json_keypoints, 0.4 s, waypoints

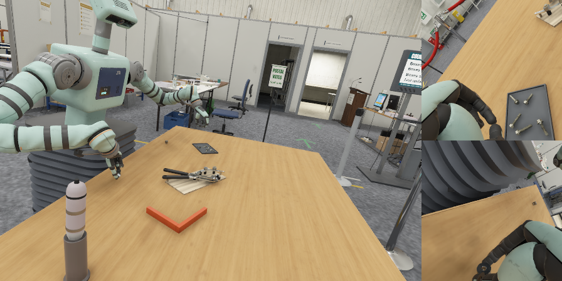R 295 -229 23, 21 5 -98, -23 97 0, 5, tips 13 26 105, 13 50 106, 6 37 56. L 463 300 112, 0 0 -100, -97 25 0, 0, tips 15 -32 90, 15 -47 91, 6 -37 62. Base. Camera 739 -944 449, -16 94 -30, 97 21 14
{"right": {"points": [269.5, -234.9, 140.5, 297.4, -241.7, 23.4, 291.7, -217.1, 23.3], "thumb": [13.3, 25.7, 104.9], "index": [13.2, 49.7, 106.1], "middle": [5.6, 37.3, 55.6]}, "left": {"points": [463.3, 300.3, 232.4, 453.4, 302.8, 112.4, 472.8, 297.8, 112.4], "thumb": [15.0, -31.7, 90.3], "index": [15.5, -47.2, 91.4], "middle": [5.6, -36.9, 62.1]}, "base": [0.0, 0.0, 0.000]}

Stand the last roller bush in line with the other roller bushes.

{"right": {"points": [307.1, -228.1, 142.4, 299.3, -240.1, 22.8, 294.6, -220.7, 22.8], "thumb": [13.4, 32.8, 103.0], "index": [14.4, 42.1, 103.9], "middle": [5.6, 37.2, 55.4]}, "left": {"points": [463.3, 300.4, 232.3, 453.4, 302.8, 112.4, 472.7, 297.8, 112.3], "thumb": [14.7, -31.3, 90.9], "index": [15.5, -47.2, 91.5], "middle": [5.6, -36.9, 62.3]}, "base": [0.0, 0.2, 0.000]}
